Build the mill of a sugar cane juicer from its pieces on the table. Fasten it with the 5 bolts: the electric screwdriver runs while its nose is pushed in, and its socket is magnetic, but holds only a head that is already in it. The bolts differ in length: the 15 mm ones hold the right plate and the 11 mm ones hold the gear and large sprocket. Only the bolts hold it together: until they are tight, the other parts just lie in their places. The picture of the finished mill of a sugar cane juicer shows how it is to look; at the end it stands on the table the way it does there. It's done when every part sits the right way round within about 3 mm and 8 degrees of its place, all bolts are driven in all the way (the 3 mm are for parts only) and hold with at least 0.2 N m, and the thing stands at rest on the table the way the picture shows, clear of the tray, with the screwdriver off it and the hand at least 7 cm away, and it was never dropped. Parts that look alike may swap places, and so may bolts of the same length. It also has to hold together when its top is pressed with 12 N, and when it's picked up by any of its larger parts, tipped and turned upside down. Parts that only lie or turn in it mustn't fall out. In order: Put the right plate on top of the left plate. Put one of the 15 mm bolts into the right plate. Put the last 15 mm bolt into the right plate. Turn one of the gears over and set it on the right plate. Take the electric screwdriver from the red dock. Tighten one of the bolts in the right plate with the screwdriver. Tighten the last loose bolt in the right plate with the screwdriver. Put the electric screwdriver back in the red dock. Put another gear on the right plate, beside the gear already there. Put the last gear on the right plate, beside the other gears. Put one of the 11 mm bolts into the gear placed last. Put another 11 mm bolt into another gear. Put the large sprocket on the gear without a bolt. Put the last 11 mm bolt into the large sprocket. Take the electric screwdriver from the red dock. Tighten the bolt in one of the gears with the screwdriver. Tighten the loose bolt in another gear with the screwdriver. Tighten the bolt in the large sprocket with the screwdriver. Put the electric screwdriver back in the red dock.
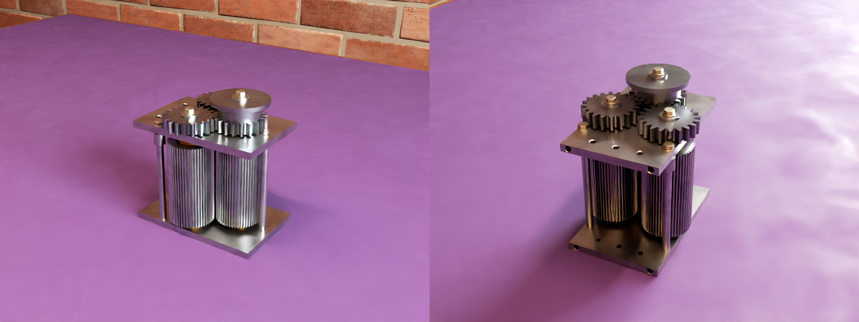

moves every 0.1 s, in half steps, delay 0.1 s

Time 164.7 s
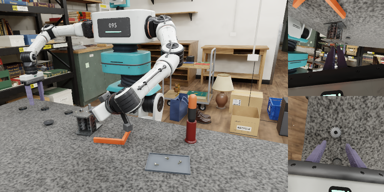C519 R335604534499600500468500405070e342503601 L444577438443537573429523433008e524527446

L441472535501510545500
L456488529500506532500
L470506523500502517500
L483516516500500506500
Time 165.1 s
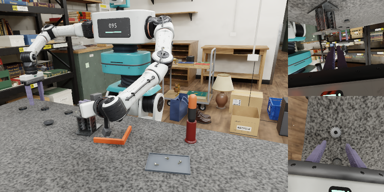C519 R335604534499600500468500405070e342504601 L432573445440518578421501439008e514534450

hold
hold
hold
hold
hold
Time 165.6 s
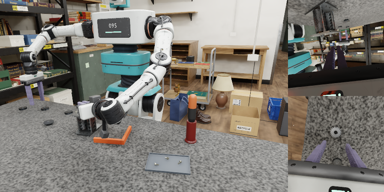C519 R335604534499600500468500405070e342504601 L431574446440518578421500439008e512536451

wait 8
L501500502
L509504516
L517508532
L518520534501500497500
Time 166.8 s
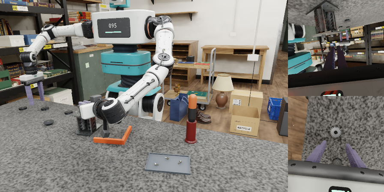C519 R335604534499600500468500405070e342504601 L432575449440518578421500439008e515537451

L515532526
L509534516
L502530506
L500520500
